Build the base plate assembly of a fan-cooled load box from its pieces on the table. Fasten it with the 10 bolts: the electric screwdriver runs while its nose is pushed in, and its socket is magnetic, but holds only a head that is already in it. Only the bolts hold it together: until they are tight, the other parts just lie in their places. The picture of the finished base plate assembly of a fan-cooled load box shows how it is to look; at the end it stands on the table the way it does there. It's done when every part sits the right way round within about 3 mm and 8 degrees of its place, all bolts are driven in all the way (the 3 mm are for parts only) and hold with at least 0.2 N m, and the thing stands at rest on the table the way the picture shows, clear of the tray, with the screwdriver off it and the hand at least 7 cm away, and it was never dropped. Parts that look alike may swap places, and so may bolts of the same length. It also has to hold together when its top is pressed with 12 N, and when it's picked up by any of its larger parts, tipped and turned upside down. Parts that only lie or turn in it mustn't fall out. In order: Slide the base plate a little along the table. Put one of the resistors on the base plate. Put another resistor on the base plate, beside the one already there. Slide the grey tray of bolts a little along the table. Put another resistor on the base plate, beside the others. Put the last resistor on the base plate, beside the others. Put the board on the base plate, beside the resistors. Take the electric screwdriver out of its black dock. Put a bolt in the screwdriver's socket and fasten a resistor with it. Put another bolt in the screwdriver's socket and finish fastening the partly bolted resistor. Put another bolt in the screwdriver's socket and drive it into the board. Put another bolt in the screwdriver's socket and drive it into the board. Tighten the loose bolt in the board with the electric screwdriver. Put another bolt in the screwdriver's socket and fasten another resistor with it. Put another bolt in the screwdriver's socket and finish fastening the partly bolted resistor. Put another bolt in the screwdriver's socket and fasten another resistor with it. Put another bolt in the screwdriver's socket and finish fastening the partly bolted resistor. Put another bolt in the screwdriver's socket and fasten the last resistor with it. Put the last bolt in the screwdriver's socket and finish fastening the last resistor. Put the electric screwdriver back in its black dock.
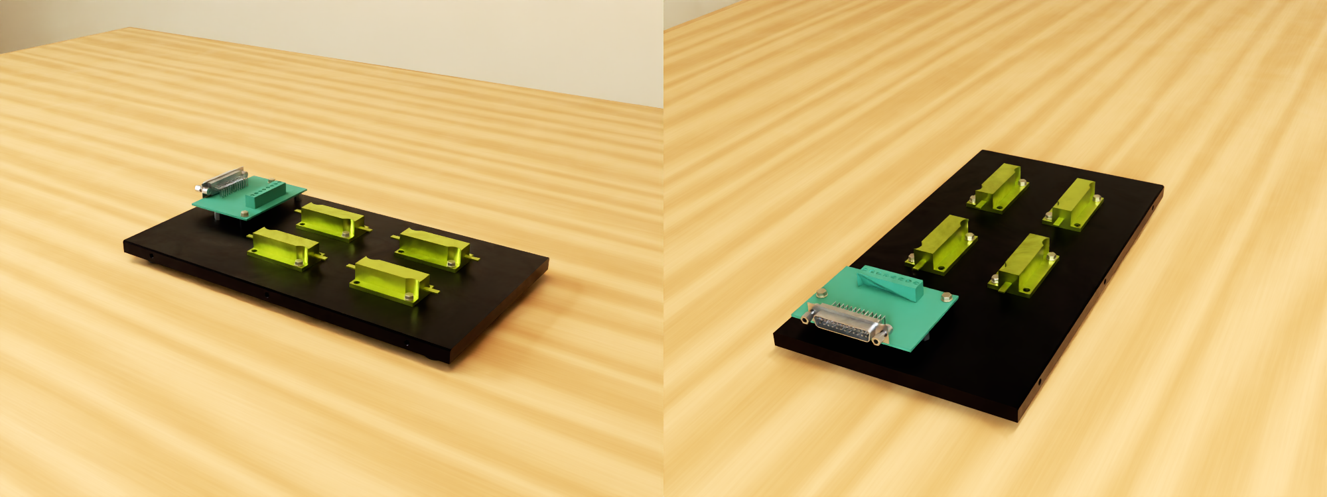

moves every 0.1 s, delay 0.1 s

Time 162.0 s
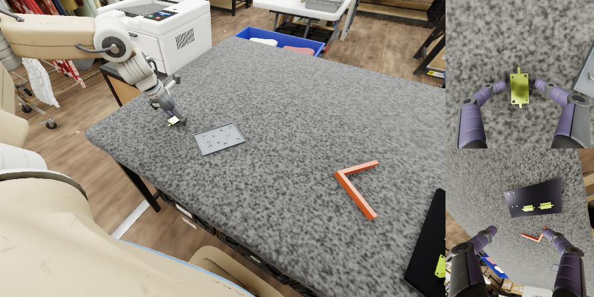C551 R625537255519594529414530459080t500451646i500548646e607485184 L459613375523594525575500434047t500534639i500469640e400530330 E533551

Lt500499500
hold
L500499499
Li500501499
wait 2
Lt500501499i500499500
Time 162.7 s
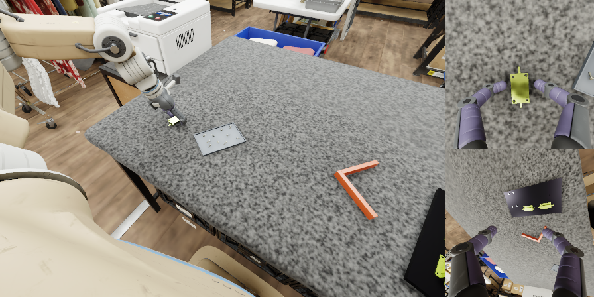C551 R625537255519594529414530459080t500451646i500548646e608485184 L459613375522594525575500434046t500533639i500470639e400530330 E533551

Lt500500499i500499500
hold
Li500500499
hold
Li500501499
Lt500499499
Li500501499
Lt500499499
Lt500499499i500501499
Lt500499499i500500499
Lt500500498i500500498
Lt500500498i500500498
Lt500499498i500501498
Lt500499498i500501498
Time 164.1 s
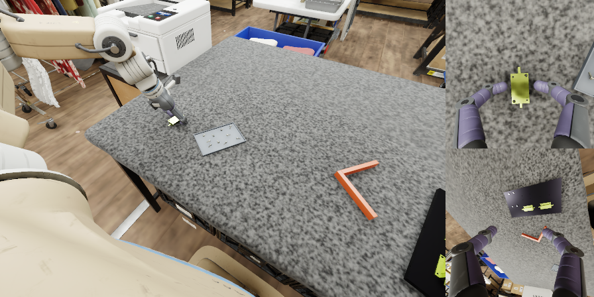C551 R625537255519594529414530459080t500451646i500548646e608485184 L459613375522594525575500434041t500530633i500473634e400530330 E533551

Lt500499498i500501498
Lt500499498i500501498
Lt500494496i500506495
Lt500494496
Lt500493497i500507496
Lt500496499
Lt500497500
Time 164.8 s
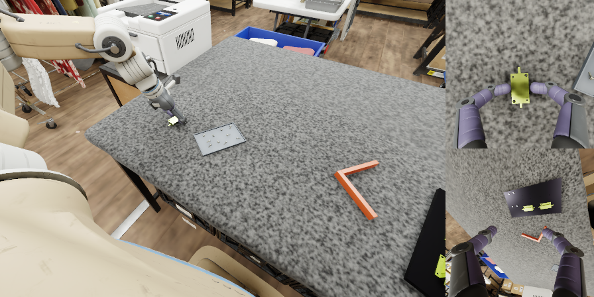C551 R625537255519594529414530459080t500451646i500548646e608485184 L459613375522594525575500434028t500524628i500479629e400530330 E533551

Lt500498500i500502500
Lt500497500i500502500
Li500503500
Lt500497500i500504500
